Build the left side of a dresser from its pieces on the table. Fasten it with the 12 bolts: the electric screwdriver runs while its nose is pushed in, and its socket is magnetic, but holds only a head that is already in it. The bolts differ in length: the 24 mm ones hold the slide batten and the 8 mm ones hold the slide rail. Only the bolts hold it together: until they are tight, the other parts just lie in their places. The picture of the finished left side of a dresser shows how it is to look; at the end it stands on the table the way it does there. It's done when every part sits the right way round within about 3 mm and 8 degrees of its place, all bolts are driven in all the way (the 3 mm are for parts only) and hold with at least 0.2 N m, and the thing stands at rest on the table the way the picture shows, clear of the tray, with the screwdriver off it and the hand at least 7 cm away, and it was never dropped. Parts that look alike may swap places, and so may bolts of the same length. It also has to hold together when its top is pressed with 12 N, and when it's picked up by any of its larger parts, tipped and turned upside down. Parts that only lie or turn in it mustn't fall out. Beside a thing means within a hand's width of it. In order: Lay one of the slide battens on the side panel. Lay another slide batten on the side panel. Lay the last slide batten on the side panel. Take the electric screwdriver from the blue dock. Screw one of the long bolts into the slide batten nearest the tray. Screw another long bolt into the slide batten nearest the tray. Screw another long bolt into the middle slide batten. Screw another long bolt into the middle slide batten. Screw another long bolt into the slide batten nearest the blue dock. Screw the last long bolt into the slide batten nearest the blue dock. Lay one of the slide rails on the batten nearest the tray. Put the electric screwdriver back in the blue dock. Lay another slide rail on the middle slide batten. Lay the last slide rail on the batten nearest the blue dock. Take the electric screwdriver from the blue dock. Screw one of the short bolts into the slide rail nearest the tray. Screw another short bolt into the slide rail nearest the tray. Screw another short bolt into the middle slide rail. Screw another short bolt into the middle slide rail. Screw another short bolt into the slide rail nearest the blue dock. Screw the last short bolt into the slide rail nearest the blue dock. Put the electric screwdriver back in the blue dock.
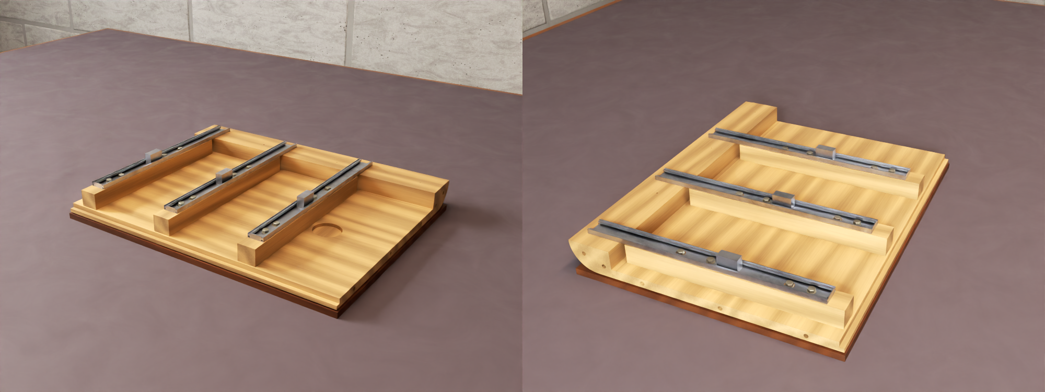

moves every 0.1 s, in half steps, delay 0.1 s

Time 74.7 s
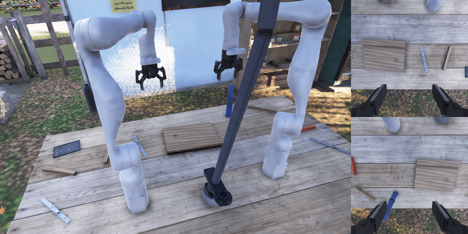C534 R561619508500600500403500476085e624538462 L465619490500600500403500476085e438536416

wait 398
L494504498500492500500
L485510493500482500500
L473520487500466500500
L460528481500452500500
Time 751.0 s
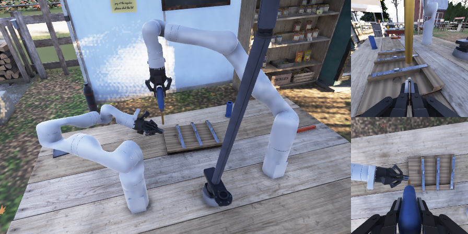C534 R473631492502600500599499511032e547561470 L470688492593536490490499401002e353642436

hold
hold
hold
hold
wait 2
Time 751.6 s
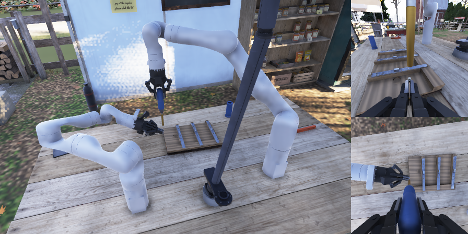C534 R473632491501600499599499510032e547561470 L470688492593536490490499401002e353642436

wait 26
R500502500
R500512500
R501522503
R501526503
R500524500
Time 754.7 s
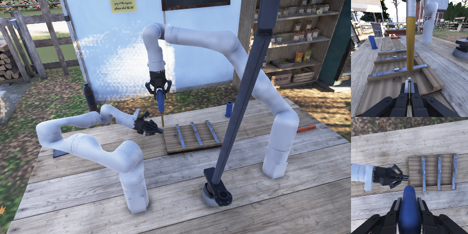C534 R473635492501600499599499510032e548561471 L470688492593536490490499401002e353642436

R499518497
R501512498
R500508500
R500506500
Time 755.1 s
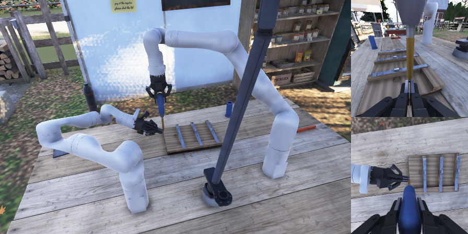C534 R473639491501600499599499510032e548561471 L470688492593536490490499401002e353642436

R500502500500496500500
R500500500500494500500
R500496500500500500500
R500498500500506500500
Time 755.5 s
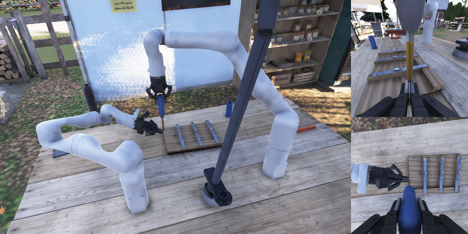C534 R473640492501600500599499513032e548561471 L470688492593536490490499401002e353642436

R500498500500506500500
hold
hold
hold
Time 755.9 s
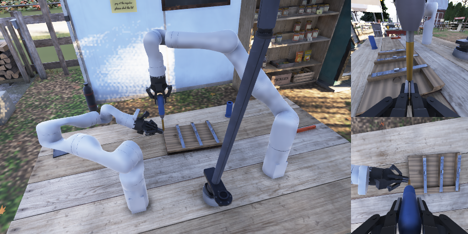C534 R473640492501600499600499510032e548561471 L470688492593536490490499401002e353642436

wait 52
L500500500500500500508
hold
hold
hold
hold
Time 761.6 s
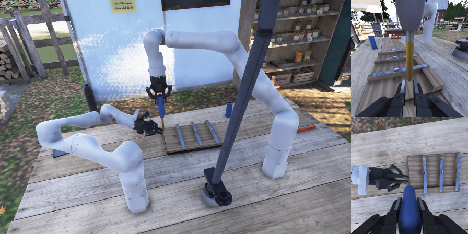C534 R473640492501600499600499510032e548561471 L470688492593536490490499401014e353642436

hold
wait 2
L497500501
L487500502
L472500502
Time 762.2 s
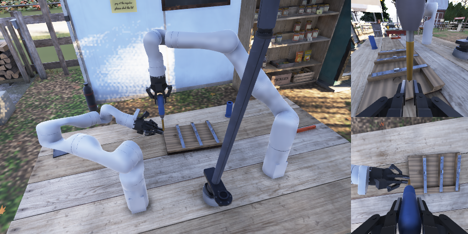C534 R473640492501600499600499510032e548561471 L469688492593536490489499401014e352642436

L452502506497498501500
L437502507492496504500
L431498506476486509500
L437494501460476513500
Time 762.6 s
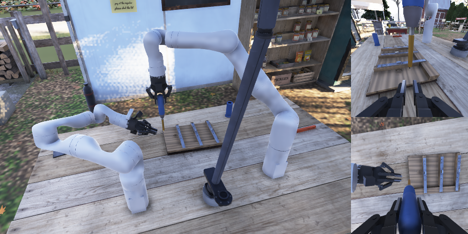C534 R473640492501600499600499510032e548561471 L456688493592538492495491401014e350638430

L444492499451470516500e493426475
L448492498446468519500
R510498501 L453492498446468519500
R526498504e527484508 L452494500448468519500
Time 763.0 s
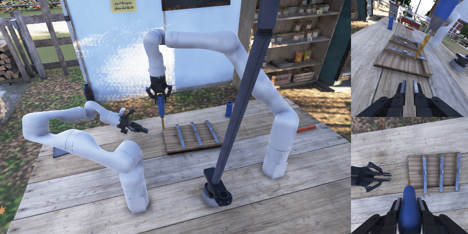C534 R474640491501600499600499510032e548561471 L445686493588547496521455413014e350620426

R549500511 L450494499448468517500
R566504517 L453492498448466517500
R580512519 L451492497450464518500
R584520520 L451492497451464516496
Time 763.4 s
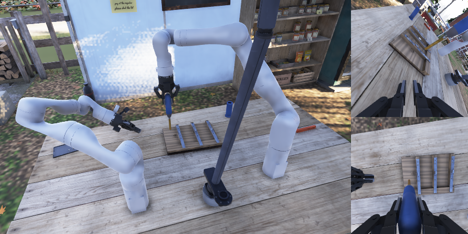C534 R487642495501600500600499510032e561553472 L434685492582558498547431445014e354602425

R564530516 L449496496451462516500
R537538508 L449498496453460517500
R515534500 L450496499455460515500
R504526501 L453496498455458515500e529452503
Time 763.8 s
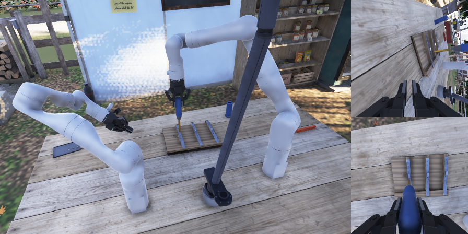C534 R497650497501600499600499510032e568550473 L423684491575566500566425489010e361589425

R498514499 L453496498455456515500
L449498495457456516500
L449500496460454515500
L449500496460452515500
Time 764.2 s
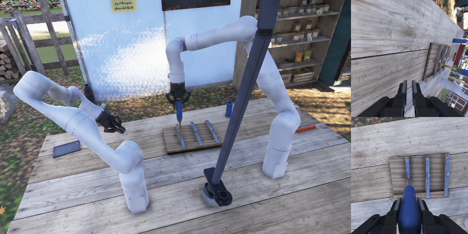C534 R496652497501600499600499510032e567550473 L412683490567574501569437535010e368579426

L449500496462450515500
L449498496464450516500
L448500498464450514500
L448500500464448514500
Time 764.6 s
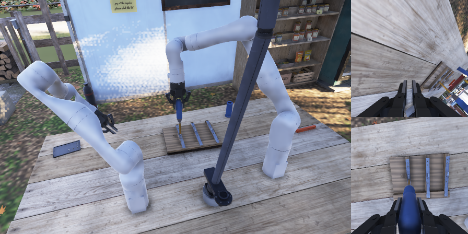C534 R496652497501600499600499510032e567550473 L401683490558581503553459574010e375571428

L448500500467448513500
L450500499469448513500
L449502496471444514500
L450502499472444514500
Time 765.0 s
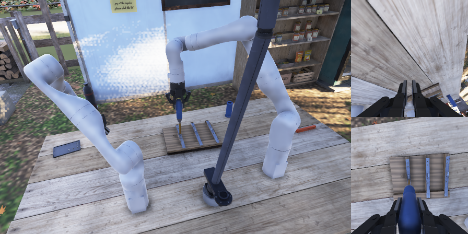C534 R496652497501600499600499510032e567550473 L390683489549587505520484597010e381566431

L450504499473444512500e522486509
L450504499475442513500
L449504496477442514500
L453504498480444510500
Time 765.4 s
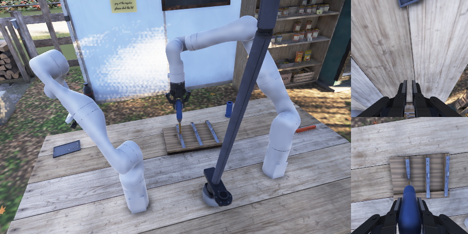C534 R496652497501600499600499510032e567550473 L379684489538592507477502597010e386563433

L451504497480442510500
L446502498482440511500
L449504496484440510500
L447506494484440510500
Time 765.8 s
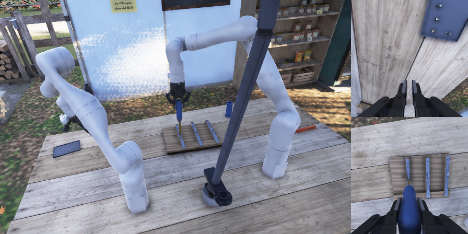C534 R496652497501600499600499510032e567550473 L368685488528596509436512576010e390562436

L451504497486440510500
L453504498489440509500
L453506498491438510500e511498512
L451508497491438510500
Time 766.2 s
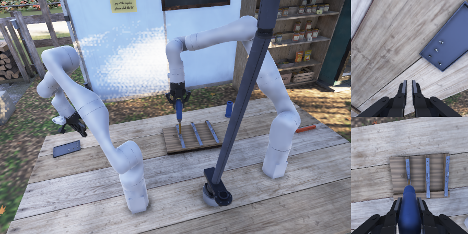C534 R496652497501600499600499510032e567550473 L356686488516598511406512533010e393562440

L453508498493440510500
L449508496494440511500
L451510495495438509500e523508534
L451512495495438509500e533516554
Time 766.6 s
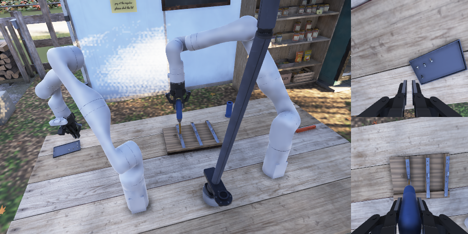C534 R496652497501600499600499510032e567550473 L347688487506599511400507493010e397563445

L456518499495444509500
L462524501495452509500
L473538498498468506500
L488550498499486504500
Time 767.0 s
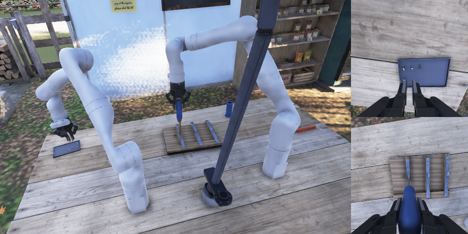C534 R496652497501600499600499510032e567550473 L338693487497600509409501459010e399568454

L495550496
L500540500
L498526499
L501518498500498500500
